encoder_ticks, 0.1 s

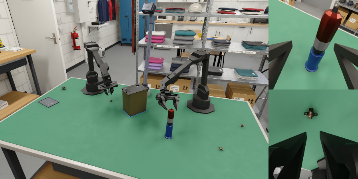R joints 49 4 118 12 77 7, 209 -239 834, -36 -10 -93, 57 -81 -13, 19. L joints 56 7 120 -76 69 -49, 419 270 921, 84 39 -39, 47 -87 15, 62. Camera 1341 318 1507, -85 -26 -45, -29 96 0
2600,2095,3391,2185,2920,2129,19,2684,2127,3408,1181,2839,1492,62

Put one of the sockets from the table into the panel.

2577,2180,3342,2226,2975,2167,20,2676,2098,3379,1284,2859,1538,62
